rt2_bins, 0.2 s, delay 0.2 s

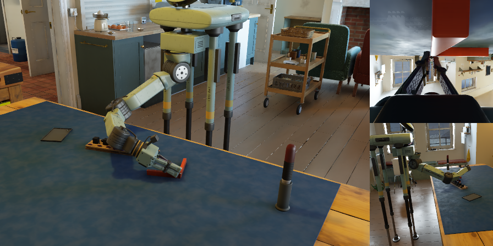R 717 325 37, -35 83 -44, -92 -39 -1, 6. Base. Camera 1727 980 707, -79 -49 -37, -53 85 2

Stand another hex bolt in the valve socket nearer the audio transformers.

0 127 127 137 128 128 128 247 128 128 128
